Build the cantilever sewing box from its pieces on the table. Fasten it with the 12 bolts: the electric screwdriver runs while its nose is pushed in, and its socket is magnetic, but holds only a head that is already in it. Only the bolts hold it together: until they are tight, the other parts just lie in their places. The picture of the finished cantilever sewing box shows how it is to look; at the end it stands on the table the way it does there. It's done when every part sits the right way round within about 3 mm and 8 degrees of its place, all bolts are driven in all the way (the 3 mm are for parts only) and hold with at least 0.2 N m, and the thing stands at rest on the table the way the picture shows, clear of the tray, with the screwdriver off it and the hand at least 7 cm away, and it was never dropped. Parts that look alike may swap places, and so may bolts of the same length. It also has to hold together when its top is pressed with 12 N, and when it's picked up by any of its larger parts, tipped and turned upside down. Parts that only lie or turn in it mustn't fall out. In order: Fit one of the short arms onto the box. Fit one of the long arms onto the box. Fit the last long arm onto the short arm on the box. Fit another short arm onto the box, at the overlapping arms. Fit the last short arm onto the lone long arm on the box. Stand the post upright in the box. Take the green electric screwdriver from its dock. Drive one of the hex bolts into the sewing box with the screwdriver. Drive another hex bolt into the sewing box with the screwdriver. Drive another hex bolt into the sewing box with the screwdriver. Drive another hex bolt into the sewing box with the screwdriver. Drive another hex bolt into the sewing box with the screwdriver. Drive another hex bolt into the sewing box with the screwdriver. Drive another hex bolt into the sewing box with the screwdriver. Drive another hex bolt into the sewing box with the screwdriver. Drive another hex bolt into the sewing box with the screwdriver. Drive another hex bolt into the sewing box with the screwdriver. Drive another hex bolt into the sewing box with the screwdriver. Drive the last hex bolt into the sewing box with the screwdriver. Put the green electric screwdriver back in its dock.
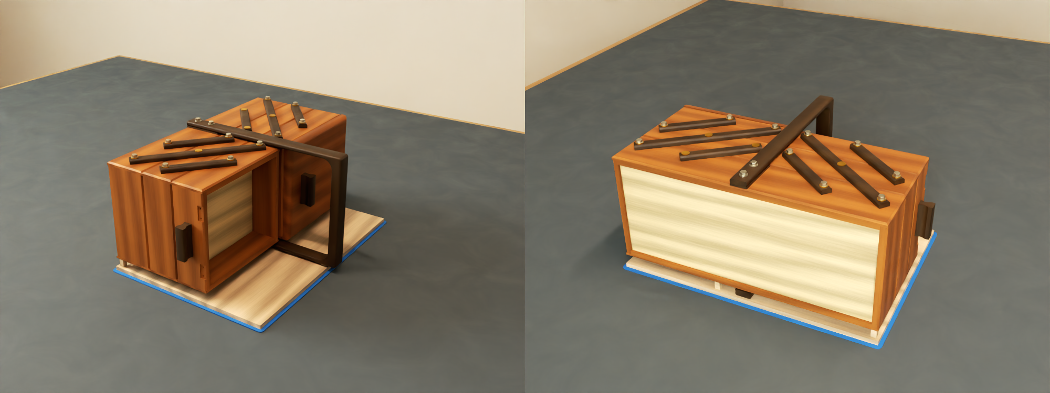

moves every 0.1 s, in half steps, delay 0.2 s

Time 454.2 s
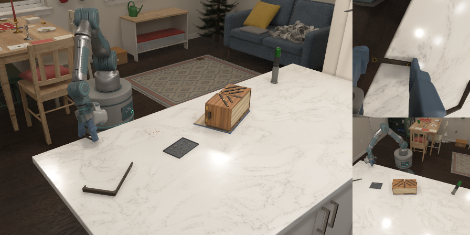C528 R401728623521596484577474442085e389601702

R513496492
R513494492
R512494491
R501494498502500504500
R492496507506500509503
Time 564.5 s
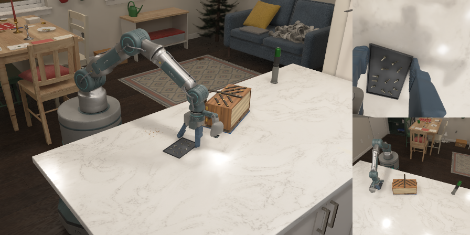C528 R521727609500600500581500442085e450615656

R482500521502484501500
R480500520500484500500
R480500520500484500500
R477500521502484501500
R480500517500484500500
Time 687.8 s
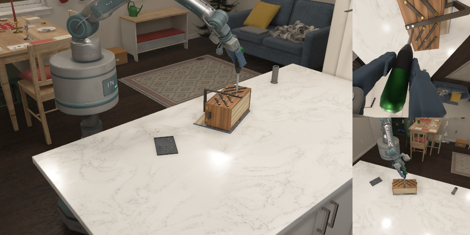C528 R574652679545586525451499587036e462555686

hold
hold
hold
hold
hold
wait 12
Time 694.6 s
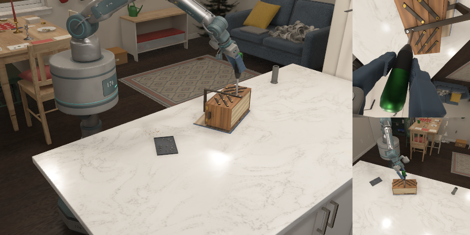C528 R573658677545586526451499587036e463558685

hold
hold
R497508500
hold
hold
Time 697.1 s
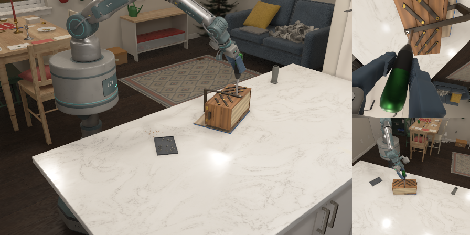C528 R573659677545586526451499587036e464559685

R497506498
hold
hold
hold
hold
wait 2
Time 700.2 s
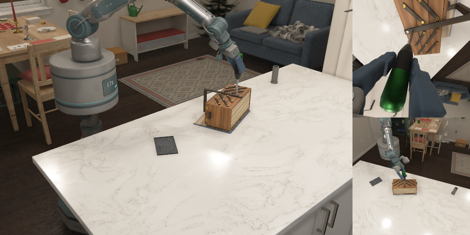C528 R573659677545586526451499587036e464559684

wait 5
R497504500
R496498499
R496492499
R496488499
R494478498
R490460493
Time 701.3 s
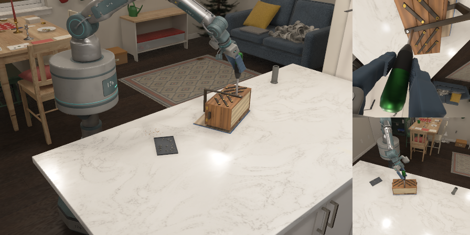C528 R573658677545586526451499587036e463558685

R473448483498498499500
R446458465498494499500
R422478448500488500500
R407494437500482500500
R401504435500478500500
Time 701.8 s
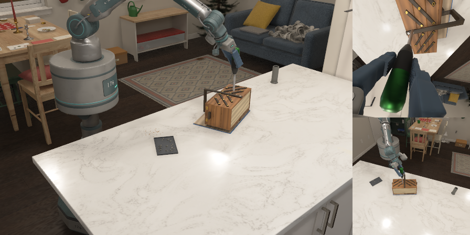C528 R565650671544586527448500585036e456549682

R399508435499474502500
R399510435499474502500
R405516437499474502500
R407520437500474500500
R409522438499474502500
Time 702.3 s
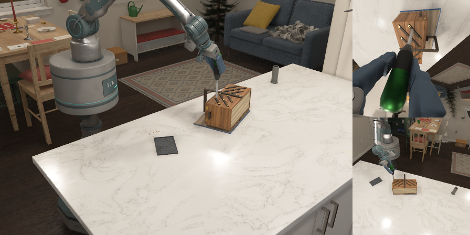C528 R540653655538586535431501573036e447544671

R407522437499474502500
R408522440499474502500
R408524440500472500500
R408524440500474500500
R408526440499474502500
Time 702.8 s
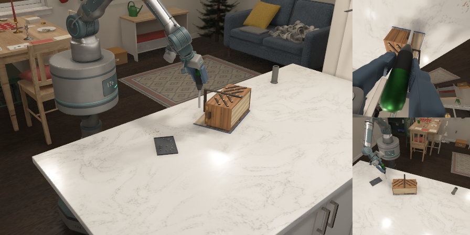C528 R518659639529585543417500555036e440546659

R408526440499474502500
R409530441499474502500
R410536444500474500500
R413544446500474500500
R417550447497474500500
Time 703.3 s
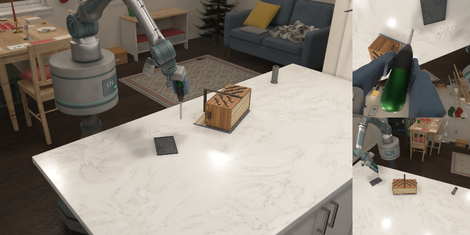C528 R495667623519585549406500535036e434552647

R428556452497478500500
R441562462499486502500
R460564473499492502500
R478556486
R491540496498498499500
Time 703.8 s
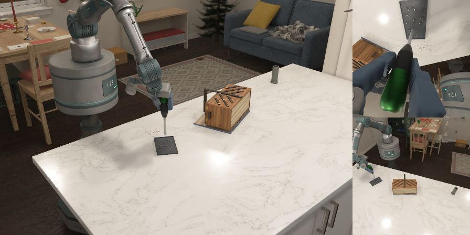C528 R479682612510585551402500520036e431563636

R497518500
hold
hold
hold
hold
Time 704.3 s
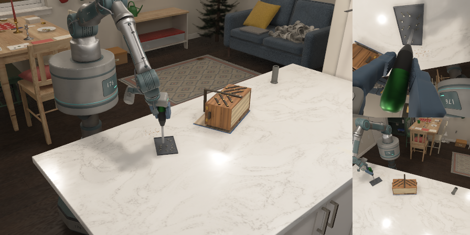C528 R478688611510585551402500519036e432566634

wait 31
R503498500
R512502497
R516508495
R516510495
R508512499
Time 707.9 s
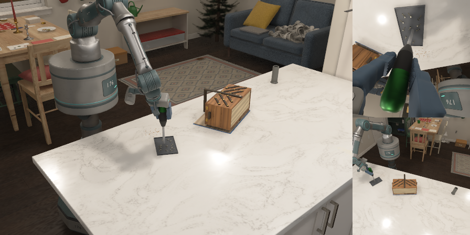C528 R480689610510585551402500519036e433569634

R504508501
R500504503
R499500502
hold
hold
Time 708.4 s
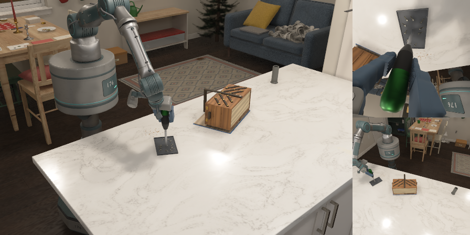C528 R481692609510585551402500519036e434572633

hold
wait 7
R499498504
R503498510500506500500
R505496516500514500500
R509496519500526500500
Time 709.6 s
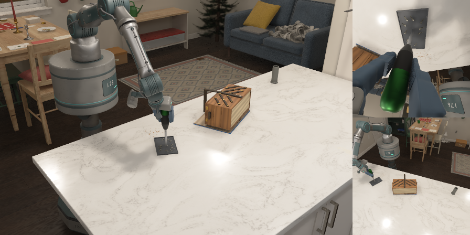C528 R482692610511586551402501520036e434571633

R507496518500534500500
R508498516500542500500
R510498517500548500500
R511498518500550500500
R513498519501550498500
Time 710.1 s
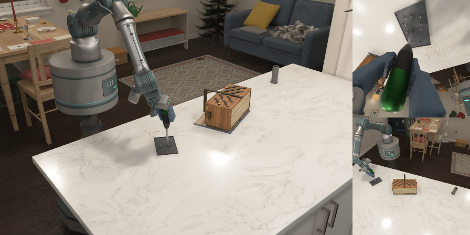C528 R484692613526586544413501550036e432564636

R514496518503548500500
R513496517503548500500
R513496517500548500500
R511496515500546500500
R509496514501540498500
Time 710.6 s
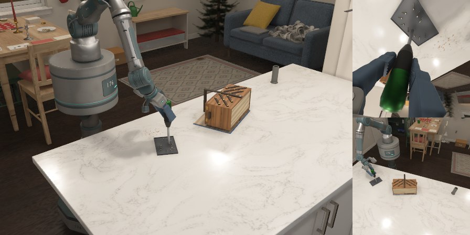C528 R488692617543586529443501582036e430556640

R506496509501530498500
R504496505500516500500
R500494503500506500500
R500482500503506500500
R500472497506512499500
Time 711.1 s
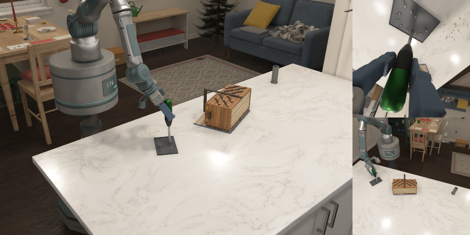C528 R490692619548586519462500593036e431553643

R500474490509522502500
R499484482515532503500
R500492473520542503500
R499492467524548501500
R495494466526552502500
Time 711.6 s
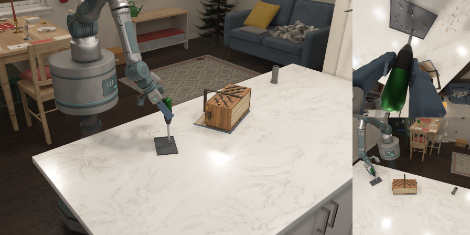C528 R490688615550585518484489598036e429551643

R492496464528552503500
R487498463529552501500
R483502463529552501500
R479504465529552501500
R478506466530552502500
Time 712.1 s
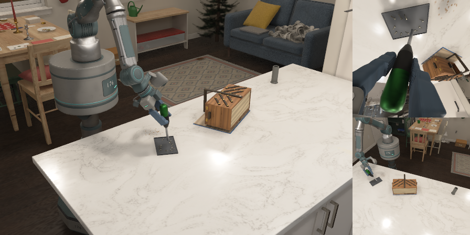C528 R488689606556582514529465589036e425554638

R474508468530552502500
R470508470532552504500
R466512472532552504500
R465514474532550504500
R464514478533550502500
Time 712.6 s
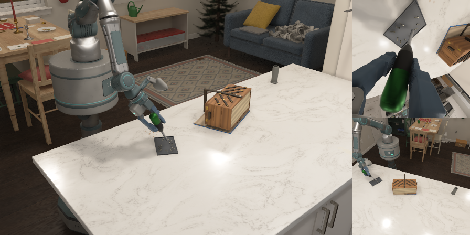C528 R482692597559580511564445554036e420558632

R463514480533550502500
R462518484533550502500
R461520489535548503500
R460520493536548502500
R458520496538548503500
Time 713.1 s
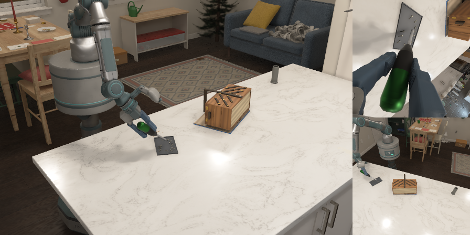C528 R473697592562578508578438503036e415563627

R457522501538548503500
R456520505538548503500
R460520510538546503500
R462518514539546504500
R464518518539546504500
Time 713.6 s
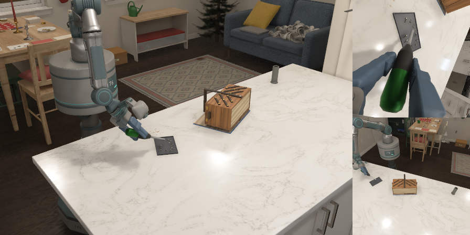C528 R463704591564576508569447451036e409567622

R463520523539546504500
R464520528539544504500
R466516530542544504500
R470512530539542504500
R473510530538538503500
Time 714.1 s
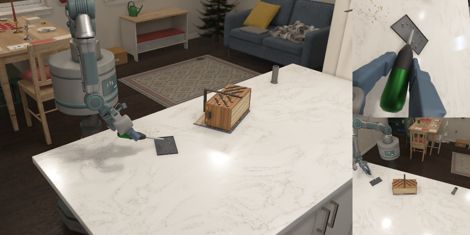C528 R454709596565576509543474413036e404570619

R478508526532532504500
R483510523528526503500
R498516516516518502500
R509520512507508500500
R511514505503502500500
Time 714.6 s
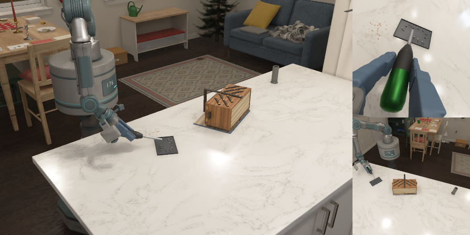C528 R450713602566575511518499402036e401573618

hold
hold
hold
hold
hold
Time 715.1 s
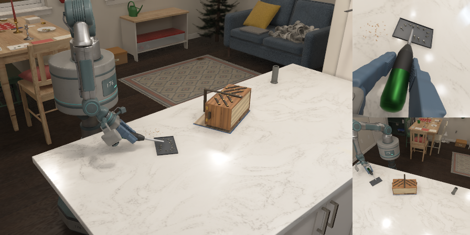C528 R451716602566574511517500401036e402575617

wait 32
R506500505
R517506507
R523508509
R524508508
R522504507
R520500507
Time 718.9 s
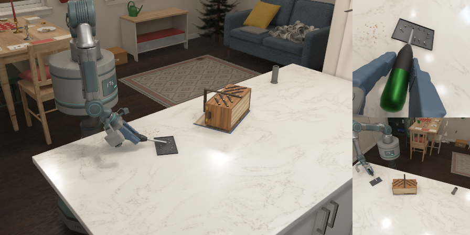C528 R455718603566574511517500401036e406577617

R518498506
R518496506
R514496505
hold
hold
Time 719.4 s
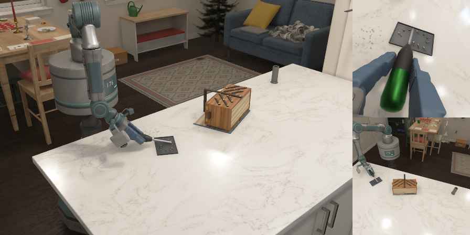C528 R460718604566574511517500401036e410578618

hold
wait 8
R500494500
hold
hold
hold
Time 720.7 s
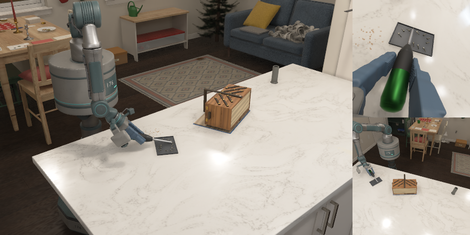C528 R460718604566574512517500401036e410577618

R499498502
R500500503
R500502503500502500500
R502502504
hold
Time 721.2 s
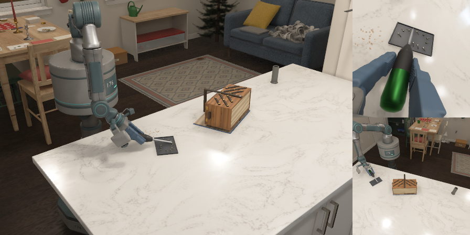C528 R460718604566574512517500401036e410578618

R503500502
hold
R503500502
hold
R503500502
hold
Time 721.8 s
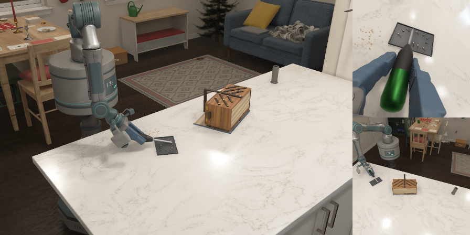C528 R461718604567574512517500401036e410579618

R503500502
hold
R503500502
hold
R505500504
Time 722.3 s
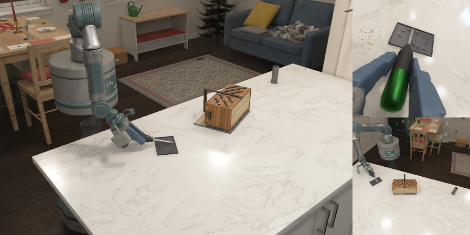C528 R461719604567573512517500401036e410579618

hold
hold
R503500502
hold
hold
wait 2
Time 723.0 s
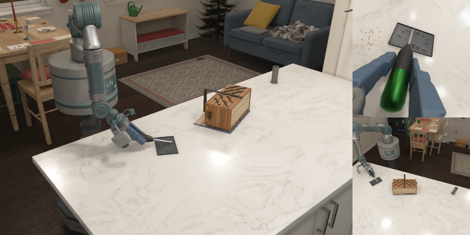C528 R461719604567573512517500401036e410579618

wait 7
R502498501
R494488501
R483480500
R471474499
R460476498
R456480495
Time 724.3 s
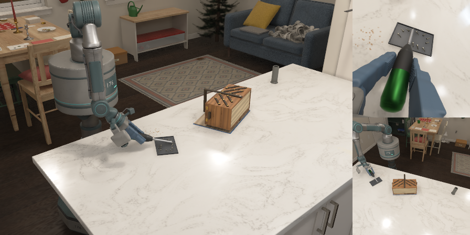C528 R459717604566575511516500401036e408576619

R461488496
R477494501
R492496501
hold
hold
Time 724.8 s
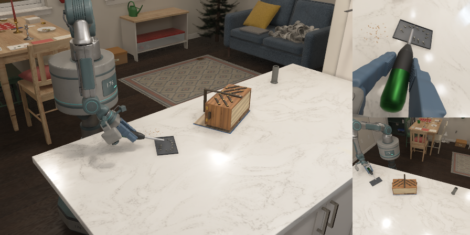C528 R451714603566574511516500401036e403574618

hold
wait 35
R498490503
R500474503499498504500
R508458503498496513500
R519446501497492525500
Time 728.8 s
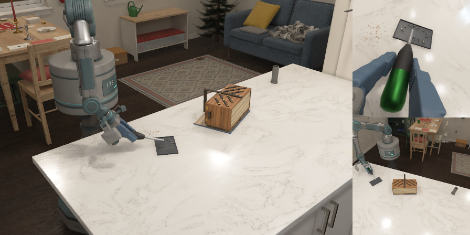C528 R451714603566575511516500401036e403572618

R526448505495490534500
R529450501493490537500
R529456501491490536500
R527462500492492531500
R526466502493492527500
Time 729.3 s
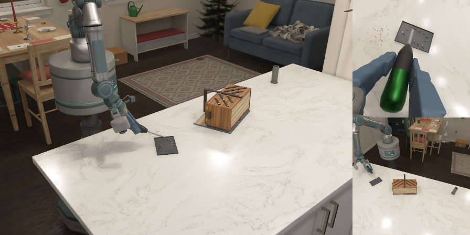C528 R457702603545589511523501403036e414556631

R526470502494494525500
R526470502492494524500
R524472505492494524500
R525472506492492524500
R528472508493492527500
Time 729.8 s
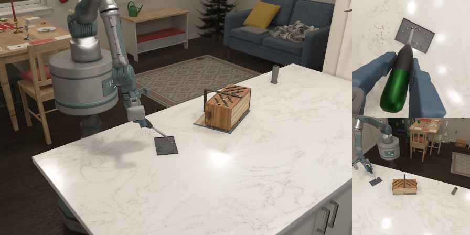C528 R463696603522597507530500404036e424550641

R535472510490492530500
R545472513486490537500
R554470517484488543500
R565470523479486549500
R570470526478486551500
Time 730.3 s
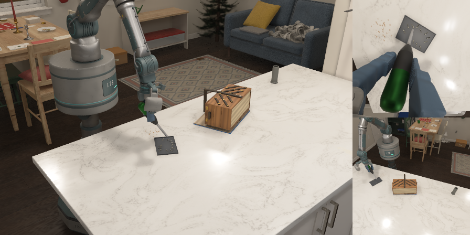C528 R473689605495600499537501407036e437551651

R569478528476488547500
R559488528479490539500
R539504524484492528500
R523512517491494518500
R508510509
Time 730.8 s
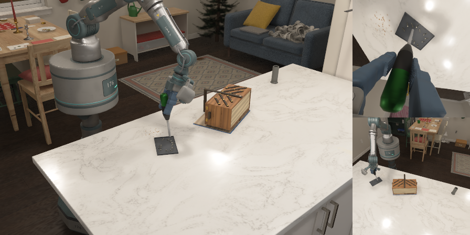C528 R489685610459589478547500411036e457564663

hold
R498496503
R498496503500500500500
hold
hold
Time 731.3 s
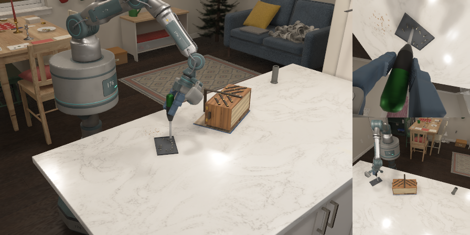C528 R491687612455586475548500412036e459567664

hold
hold
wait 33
R502500497
R506506492
R505512489
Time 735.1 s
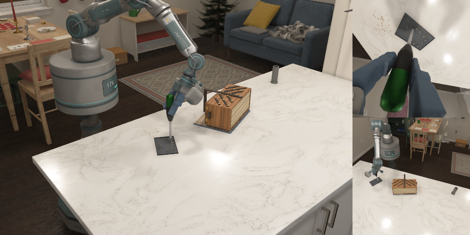C528 R491688611455586475548500412036e459567663

R504514491
R502512494
R501510498
hold
hold
